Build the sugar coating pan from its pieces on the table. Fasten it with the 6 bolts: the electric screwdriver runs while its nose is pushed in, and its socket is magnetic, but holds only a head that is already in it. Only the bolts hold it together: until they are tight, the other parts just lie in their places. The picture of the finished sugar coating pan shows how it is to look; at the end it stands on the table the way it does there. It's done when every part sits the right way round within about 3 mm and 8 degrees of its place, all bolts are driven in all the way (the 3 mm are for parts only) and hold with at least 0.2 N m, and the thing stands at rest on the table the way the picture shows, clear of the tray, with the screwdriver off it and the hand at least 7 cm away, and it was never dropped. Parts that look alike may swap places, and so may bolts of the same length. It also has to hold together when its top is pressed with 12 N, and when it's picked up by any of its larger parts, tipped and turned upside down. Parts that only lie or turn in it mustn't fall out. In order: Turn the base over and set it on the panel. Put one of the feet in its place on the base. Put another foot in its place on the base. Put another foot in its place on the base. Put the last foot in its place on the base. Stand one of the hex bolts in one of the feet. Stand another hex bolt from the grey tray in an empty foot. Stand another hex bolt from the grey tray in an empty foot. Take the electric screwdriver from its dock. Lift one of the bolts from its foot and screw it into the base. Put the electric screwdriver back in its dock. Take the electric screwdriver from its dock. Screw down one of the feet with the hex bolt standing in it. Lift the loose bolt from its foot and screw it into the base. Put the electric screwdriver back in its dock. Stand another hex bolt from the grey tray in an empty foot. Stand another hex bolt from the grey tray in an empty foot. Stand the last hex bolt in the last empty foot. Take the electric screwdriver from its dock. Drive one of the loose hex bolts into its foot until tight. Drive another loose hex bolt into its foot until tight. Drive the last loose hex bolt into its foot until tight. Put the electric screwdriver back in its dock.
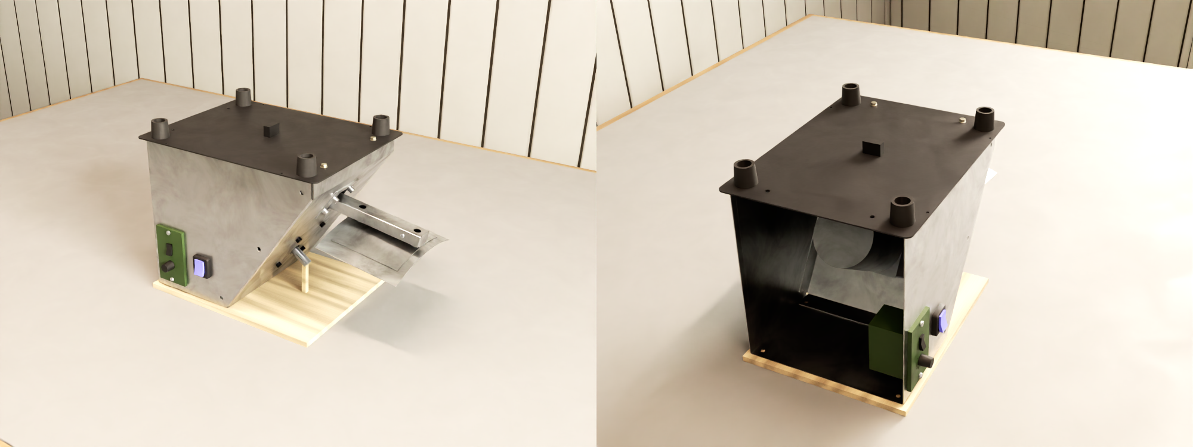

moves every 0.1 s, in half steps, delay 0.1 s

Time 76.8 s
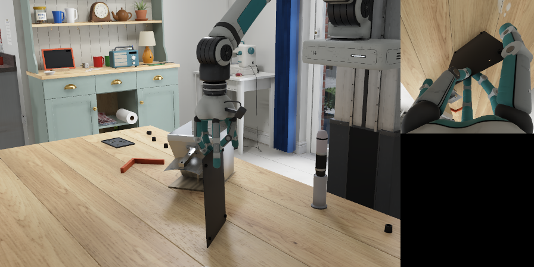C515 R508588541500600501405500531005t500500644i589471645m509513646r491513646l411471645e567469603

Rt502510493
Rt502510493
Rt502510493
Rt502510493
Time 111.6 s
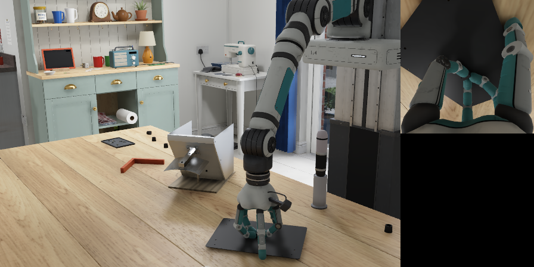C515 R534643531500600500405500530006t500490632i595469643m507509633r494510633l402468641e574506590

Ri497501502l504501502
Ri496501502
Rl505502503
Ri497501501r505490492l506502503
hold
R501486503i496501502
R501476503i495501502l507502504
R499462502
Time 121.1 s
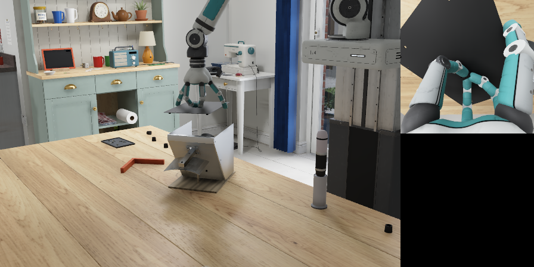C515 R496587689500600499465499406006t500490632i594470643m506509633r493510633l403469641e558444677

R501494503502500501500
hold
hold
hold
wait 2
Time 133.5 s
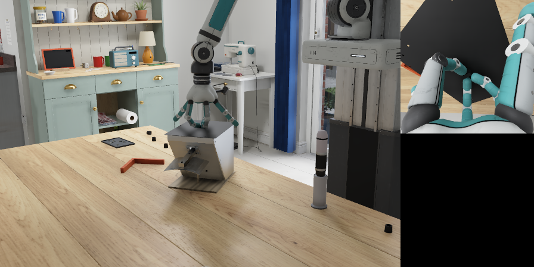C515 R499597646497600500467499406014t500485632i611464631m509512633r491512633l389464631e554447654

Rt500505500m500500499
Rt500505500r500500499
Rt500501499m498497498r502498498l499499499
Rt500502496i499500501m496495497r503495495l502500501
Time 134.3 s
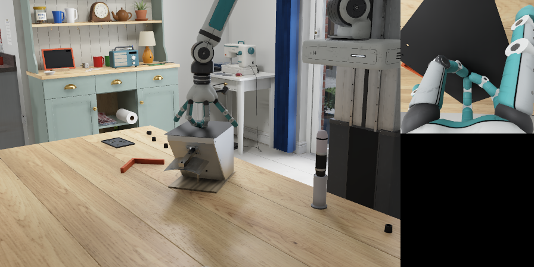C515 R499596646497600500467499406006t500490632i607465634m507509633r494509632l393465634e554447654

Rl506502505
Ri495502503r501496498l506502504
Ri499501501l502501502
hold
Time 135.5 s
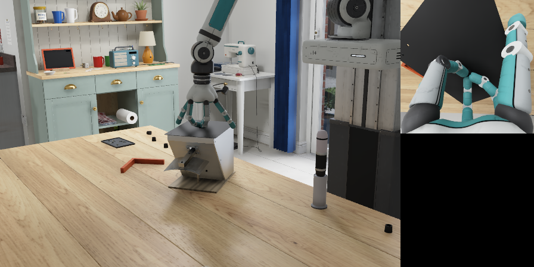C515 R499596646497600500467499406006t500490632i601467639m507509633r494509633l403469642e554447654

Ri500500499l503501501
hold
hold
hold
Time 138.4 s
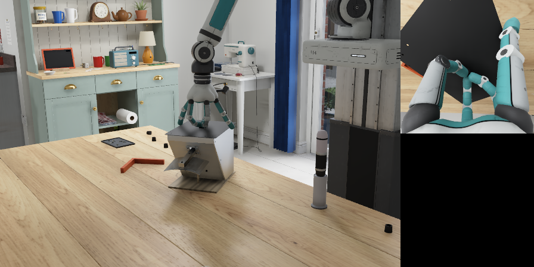C515 R500596646497600500467499406005t500489632i596469642m506508632r494508632l408470643e554447653

R499504494
R499502494m498499499
R498502496
Rm498499499
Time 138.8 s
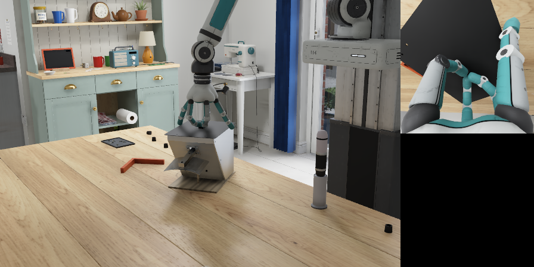C515 R500596645497600500467499406004t500488632i596469642m506507631r494508632l409470644e554447653

hold
hold
hold
hold
hold
hold
hold
Rm499498499
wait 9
Rr500498499
R498502496
R497502493
hold
R498502496500500500500
hold
hold
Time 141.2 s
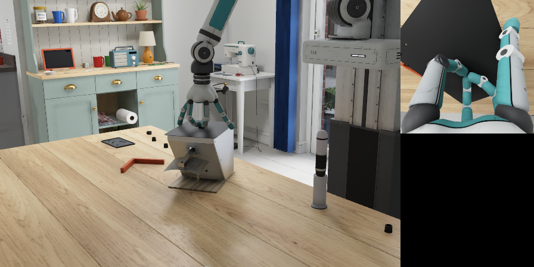C515 R499596645497600500467499406004t500488632i596469642m506507631r494507632l408470643e554447652

hold
Rm500499499
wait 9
Rt500506497
hold
Ri504499497
Rt500503499i502499499
R500502500t500499500i501500500m500501500r499500500
Rr500501500
Rm501501500r499501500
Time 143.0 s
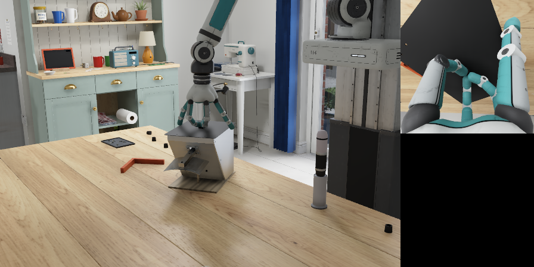C515 R499596644497600500467499406005t500487632i596469642m506507631r494507632l408470643e554447652

Rt500499500m501501500r499502500
Rt500498500i503499498m502503500r498503500l497500499
Rt500494500i505498497m504506500r496506500l495499498
Rt500490501i506498496m505508501r495508501l490497494
Rt500491500i510497493m504507501l484495489
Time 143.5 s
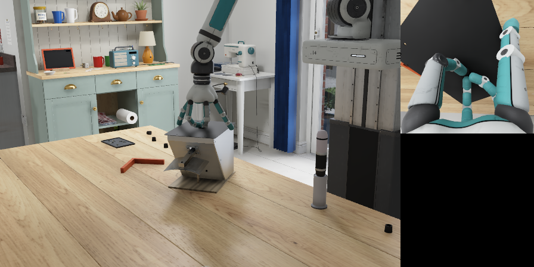C515 R499596644497600500467499406011t500484632i596469643m508509631r492510632l406469642e554447652

Rt500497500i513496490
Rt500501500i510497492m501503501l490497492
Ri507498494l495498495
Rl497499497
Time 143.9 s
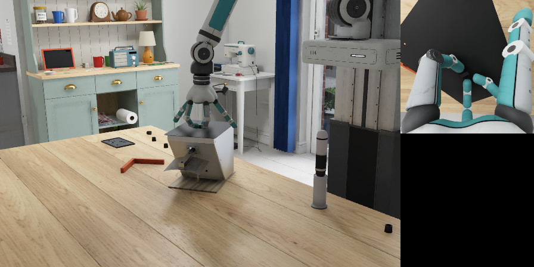C515 R499597644497600500467499406026t500478632i609465633m512516632r488517633l390464632e554447652

Rt500501500i503499497
Ri503499497
Rl499500499
Ri503499497
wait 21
R500492500t500498500m502502500r498502500
R499478497
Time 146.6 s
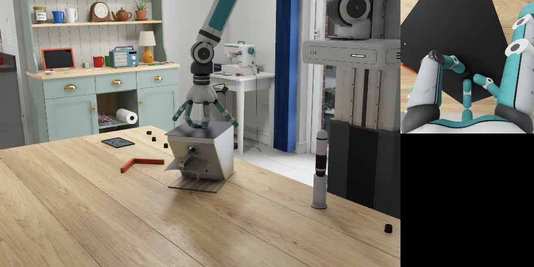C515 R499597644497600500467499406025t500479633i611464631m512517632r488517633l387464629e554447652

R495474482
R490484459
R480494437501500498500
R472496425499500497500
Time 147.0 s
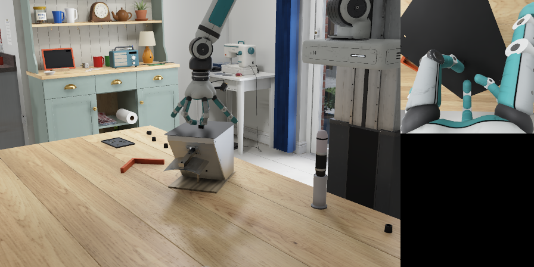C515 R498593640497600500467499406030t500477633i611464631m514519632r486518633l387464629e556446650

R470498421
R470500421498500499500
R471500422
R472502425501500498500
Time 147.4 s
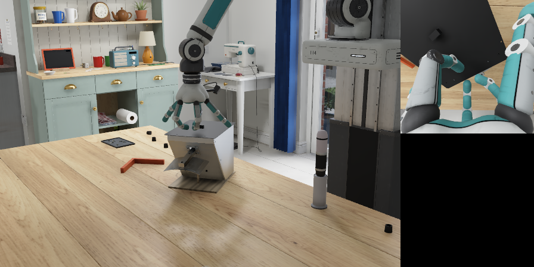C515 R491593623499600500467500406030t500477633i611464631m514519632r486519633l387464629e554451642

R476502437
R483502454
R492502473
R496502488497500501500
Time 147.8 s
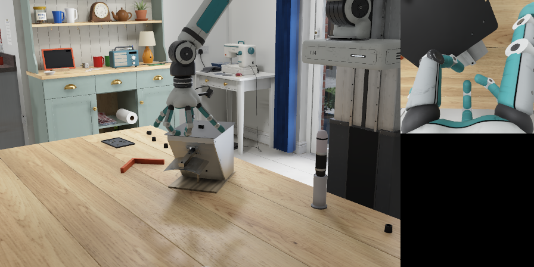C515 R486593609500600501467501406030t500477633i611464631m514519632r486519633l387464629e552457635

R499500494
hold
R501498498
hold
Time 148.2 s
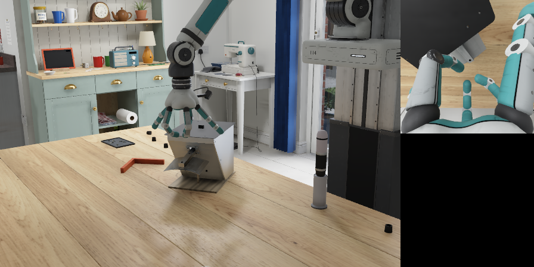C515 R485594607500600500467500406030t500477633i611464631m514519632r486519633l387464629e552458634

hold
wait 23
R498498503
R484496509
R467494516
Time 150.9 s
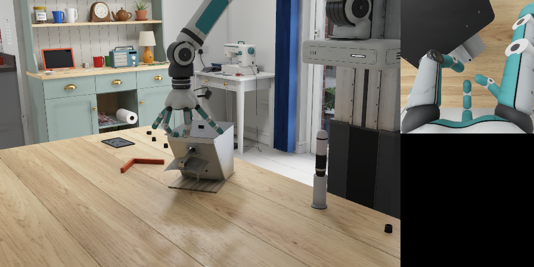C515 R485594607500600500467500406030t500477633i611464631m514519632r486519633l387464629e552459634

R451492522
R439494526
R433500527
R437506524
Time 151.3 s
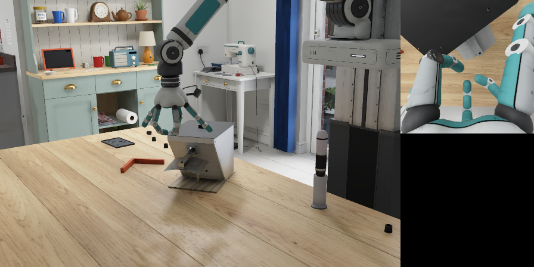C515 R475593611500600500467500406030t500477633i611464631m514519632r486519633l387464629e548464636

R453506519
R471504514
R487500508
R493498503
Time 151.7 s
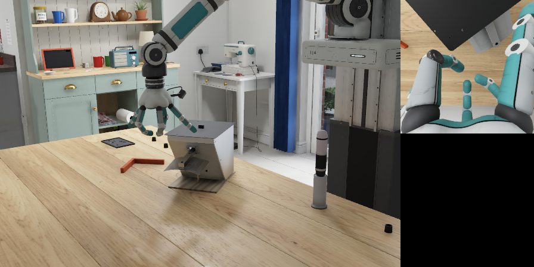C515 R464594615501600500467500406030t500477633i611464631m514519632r486519633l387464629e544473639

hold
hold
hold
hold
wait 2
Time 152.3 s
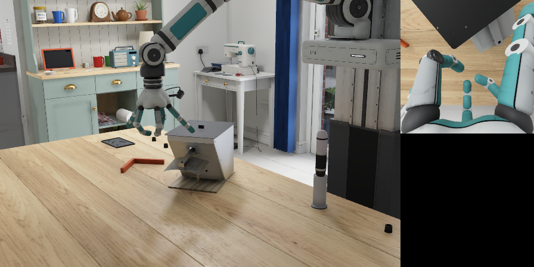C515 R463594615500600500467500406030t500477633i611464631m514519632r486519633l387464629e543473639

R501498503
hold
R502498501
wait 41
R502494501
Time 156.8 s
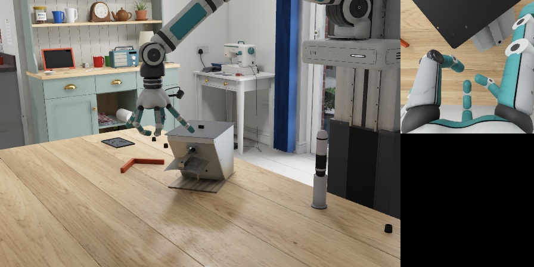C515 R463594615500600500467500406030t500477633i611464631m514519632r486519633l387464629e543473639

R502484501
R501482503
R502488504
hold
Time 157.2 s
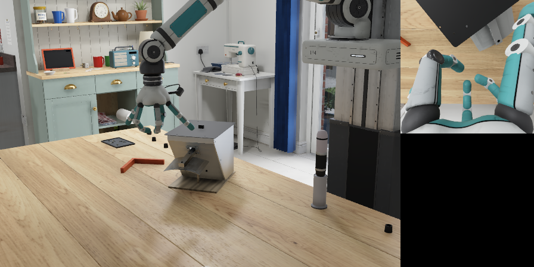C515 R462592615500600500467500406030t500477633i611464631m514519632r486519633l387464629e544472639

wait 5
Rt500492506m504506506r496506506
Rt500474515m516523516r484523516
Rt500451516m529541516r471541516
Rt500446508m531543508r469543508
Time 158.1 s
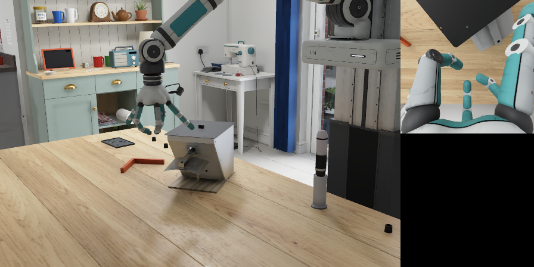C515 R463592615500600500467500406046t500468639i611464631m518525639r482525640l387464629e544472639

Rt500461500m525534499r475534499
Rt500478496r486519496
hold
Rt500496499
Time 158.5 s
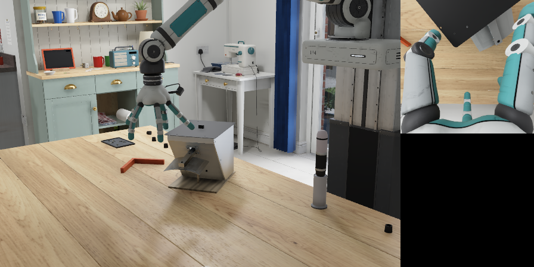C515 R463592615500600500467500406158t500413647i611464631m551571647r449571647l387464629e544472639

Rt500498500
Rm501501500
hold
hold
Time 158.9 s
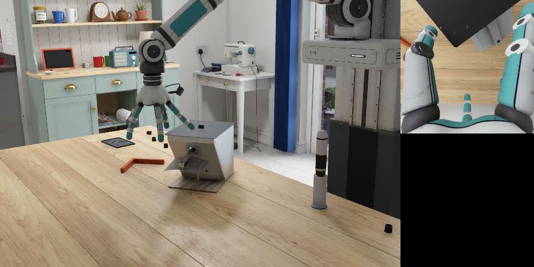C515 R462592615500600500467500406158t500409647i611464631m553573647r448572647l387464629e544472639

R508490506500494500500
R519476515501484498500
R531470526499468497500
R541476536498448496500
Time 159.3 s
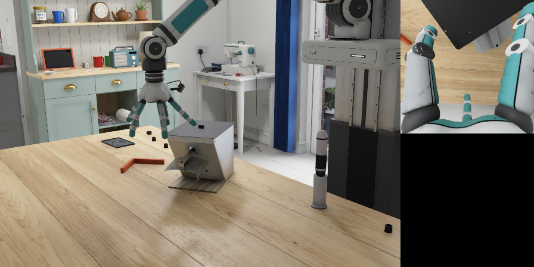C515 R465589617501600501475501403158t500409647i611464631m553573647r448572647l387464629e545469640

R546486539496434495500
R544490538496430495500
R542494534495428494500
R540494533495428494500
